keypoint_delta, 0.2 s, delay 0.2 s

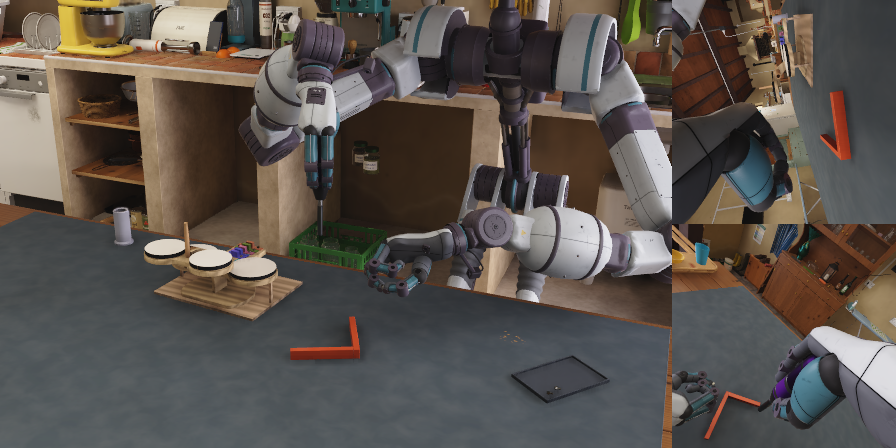R -24 448 1382, 0 100 0, -11 0 -99, 25, tips 21 36 153, 33 80 154, 9 82 154. L 90 657 1332, -50 37 -78, 86 17 -48, 0, tips 25 -51 133, 28 -66 135, 9 -55 84. Base. Camera 1547, 0 37 93, 100 0 0

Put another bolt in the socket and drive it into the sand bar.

R582523476499501485502501513t501527491i498491498m500484493 L489521517514460479506457481t500500500i500501499m500500500 B500500500
